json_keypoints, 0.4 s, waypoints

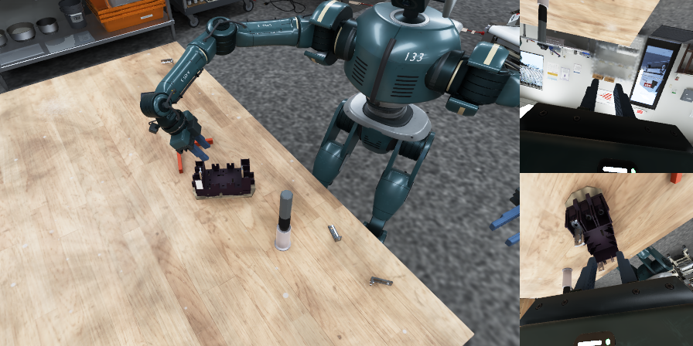R 495 -347 923, -36 33 -87, -81 -58 11, 36. L 413 390 1060, 83 -49 -25, 51 86 0, 28. Base. Camera 997 223 1654, -54 -39 -75, -59 81 0
{"right": {"points": [537.4, -385.8, 1028.4, 517.2, -330.4, 920.2, 472.0, -362.7, 926.6]}, "left": {"points": [313.5, 448.7, 1090.5, 425.6, 410.5, 1060.0, 401.3, 369.1, 1060.0]}, "base": [0.0, 0.0, 0.000]}

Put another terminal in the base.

{"right": {"points": [445.1, -395.8, 1030.7, 409.9, -374.4, 914.5, 362.1, -388.3, 939.9]}, "left": {"points": [313.3, 448.2, 1091.2, 425.5, 410.5, 1060.1, 401.3, 369.1, 1060.1]}, "base": [0.0, -0.1, 0.000]}
